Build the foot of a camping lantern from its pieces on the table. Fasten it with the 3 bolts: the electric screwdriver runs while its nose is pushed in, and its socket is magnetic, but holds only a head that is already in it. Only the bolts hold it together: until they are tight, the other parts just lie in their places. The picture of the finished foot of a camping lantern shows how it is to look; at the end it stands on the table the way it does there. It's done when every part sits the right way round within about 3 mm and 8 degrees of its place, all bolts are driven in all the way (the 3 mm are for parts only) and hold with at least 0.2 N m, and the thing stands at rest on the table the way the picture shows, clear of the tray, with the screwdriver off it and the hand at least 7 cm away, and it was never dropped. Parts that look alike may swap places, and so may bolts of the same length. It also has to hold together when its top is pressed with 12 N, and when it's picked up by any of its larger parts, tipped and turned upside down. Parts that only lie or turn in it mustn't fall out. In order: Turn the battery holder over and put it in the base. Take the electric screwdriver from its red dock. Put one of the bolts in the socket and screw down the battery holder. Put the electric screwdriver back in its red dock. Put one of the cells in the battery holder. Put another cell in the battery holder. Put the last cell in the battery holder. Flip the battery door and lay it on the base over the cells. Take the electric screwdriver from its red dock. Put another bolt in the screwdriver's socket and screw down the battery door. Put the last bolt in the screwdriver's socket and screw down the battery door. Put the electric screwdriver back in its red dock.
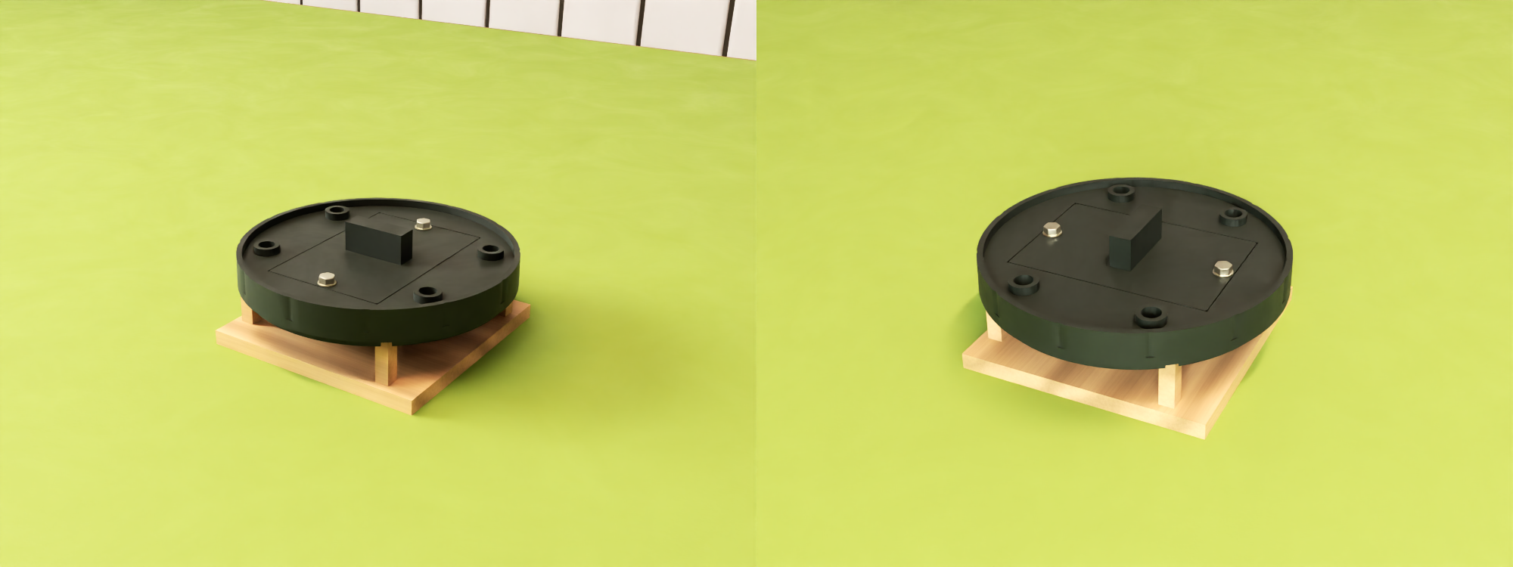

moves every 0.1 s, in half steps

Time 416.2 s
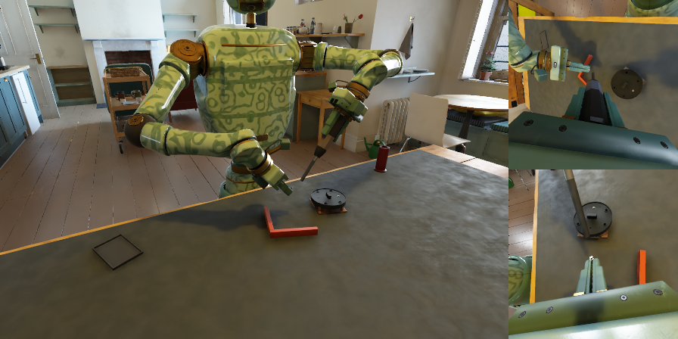C524 R523601438560575528543500410001e420556441 L550565451447581476573558536032e617519526

R523496509
R511498505500500498500
hold
hold
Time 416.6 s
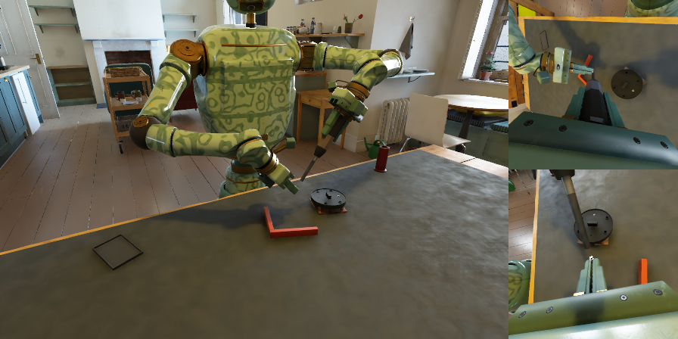C524 R526601439561574528543499410001e422557441 L550565451447581476573558536032e617519526

hold
hold
hold
hold
hold
L500496500500500500500
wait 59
L498498500
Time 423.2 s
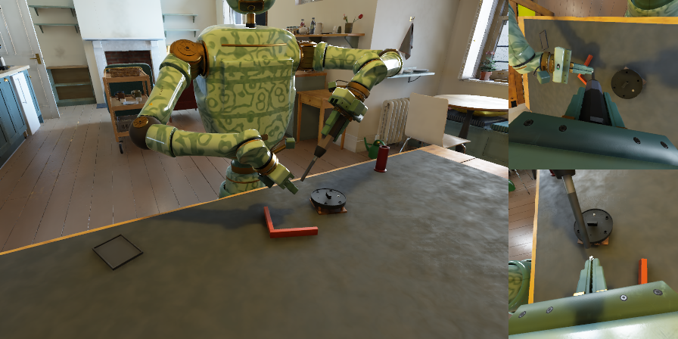C524 R526601439561574528543499410001e422557441 L550565451447582476573558536032e617519526

L496500499
L494502497
L494502497
L494502499
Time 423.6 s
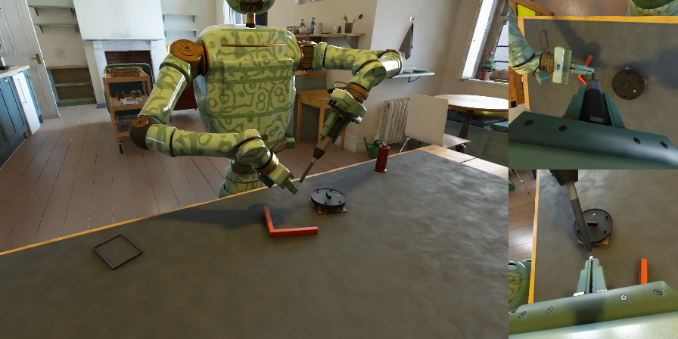C524 R526601439561574528543499410001e422557441 L549566450447582476573558536032e616519525

L494504501
L494506501
R498498500 L496504499
L496502499
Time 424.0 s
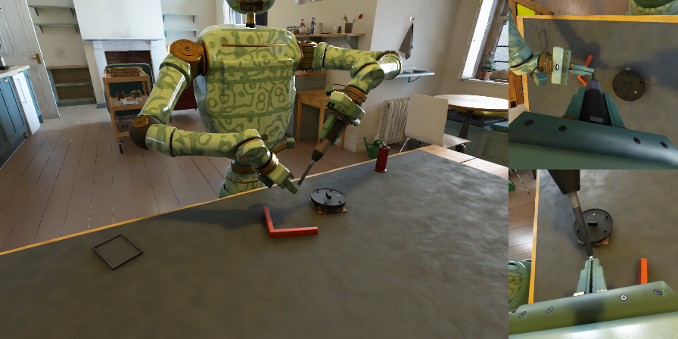C524 R526601439561574528543499410001e422557441 L548567449447582476573558536032e616520524

L494502501
L494502501
L496502499
L496502499
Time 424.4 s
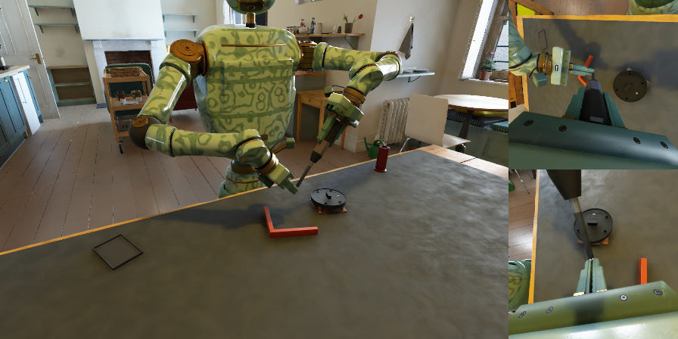C524 R526601439561574528543499410001e422556441 L547568449447582476573558536032e615520523

L496502500
R500496500500500500500 L500496502
R500496502
hold
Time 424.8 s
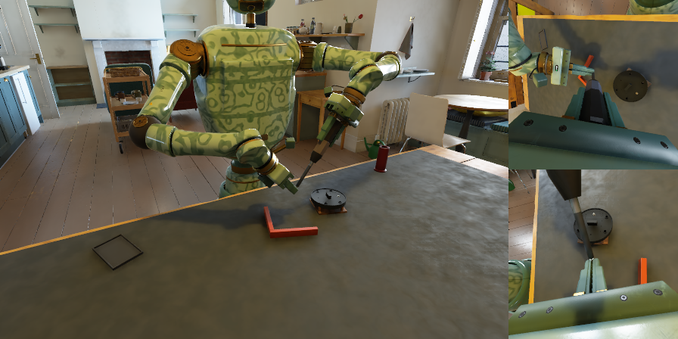C524 R526601439561574528543499410001e422556441 L547568449447581476573558536032e615521524

hold
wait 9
L500498500
L500500500506490503500
L500500500515478506500
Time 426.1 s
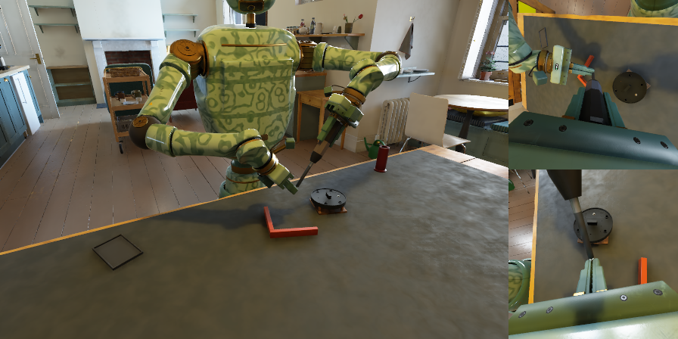C524 R525601439561575528543499410001e422556441 L547569449447581476570558542032e615520523

L498500502519470508500
L496498502519468510500
L496498500519468510500
L496496500519468510500
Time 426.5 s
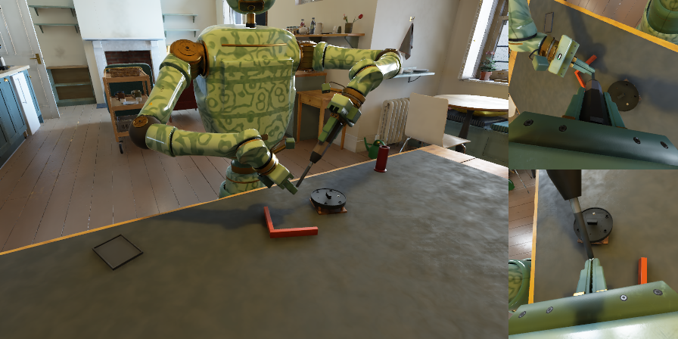C524 R525601439560575528543499410001e422556441 L547569449447581476553554565032e615518523

L496498499519468510500
L498498500519470510500
L500500500507488505500
L500500502492512497500
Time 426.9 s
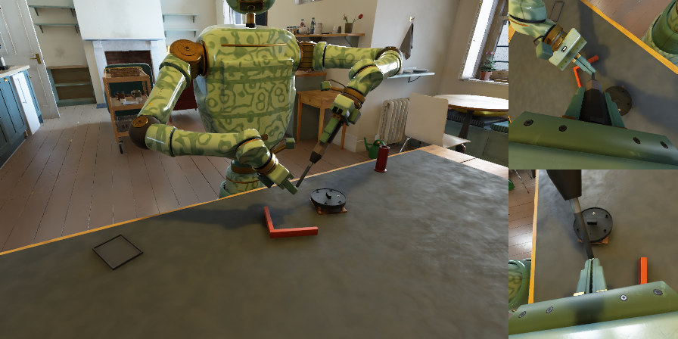C524 R525601439560575528543499410001e422556441 L547569449447581476541550576032e615517523

L498500502481528492500
L496502502479532491500
L498500500479532491500
L498500500481532490500
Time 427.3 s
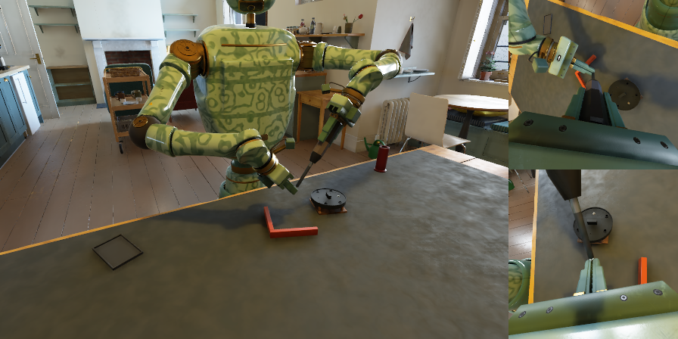C524 R525601439560575528543499410001e422556441 L547569449447581476558556560032e615519523

L498500500481532490500
L498500500479532491500
L498500500479534491500
L498500500479534491500
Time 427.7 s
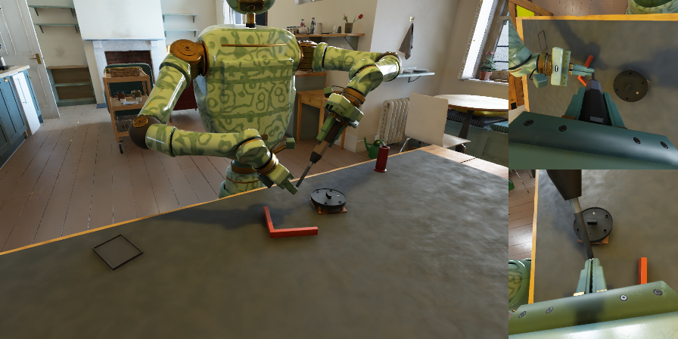C524 R525601439560575528543499410001e422556441 L547568449447582477575558532032e615521523

L498500500479532491500
L498500500479532491500
L498500500479532491500
L498500502479532491500
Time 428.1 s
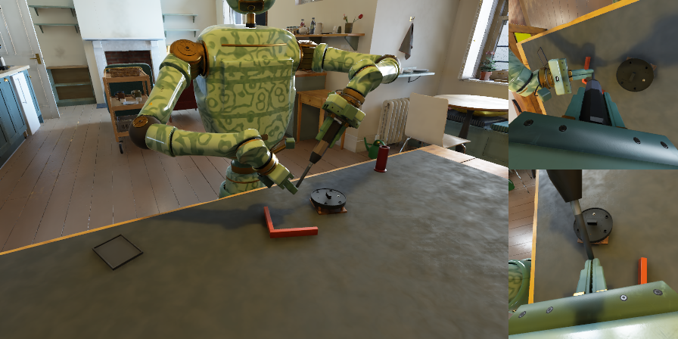C524 R525601439561574528543499410001e422556441 L546569449448582477584555504032e615523523

L500498502479532491500
L498498500481532490500
hold
L498498500500498500500
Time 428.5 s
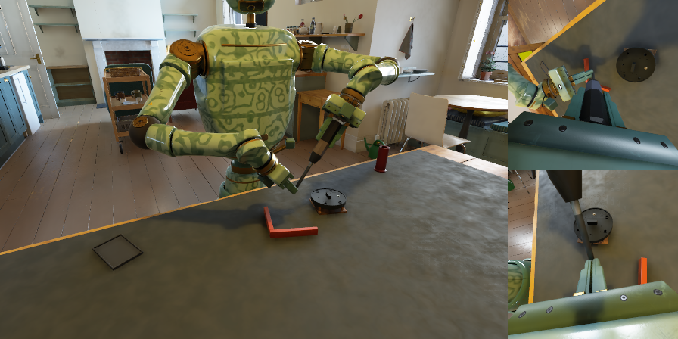C524 R525601439561574528543499410001e422556441 L546569449448582477586550485032e614525523

L498498500506488503500
L500498502509486505500
L500500502506488503500
hold
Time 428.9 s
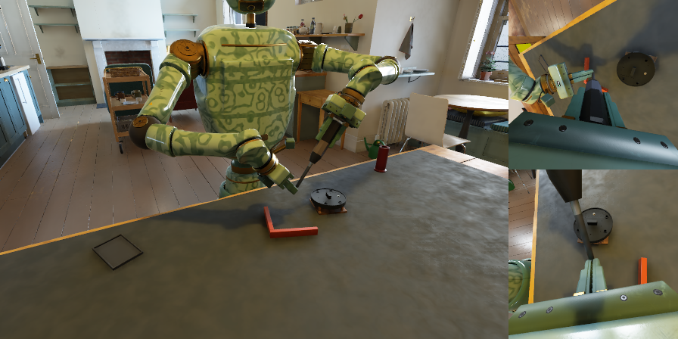C524 R525601439561574528543499410001e422556441 L546569449448582476585552495032e615524523

L500498500
L500498500500500500500
hold
hold
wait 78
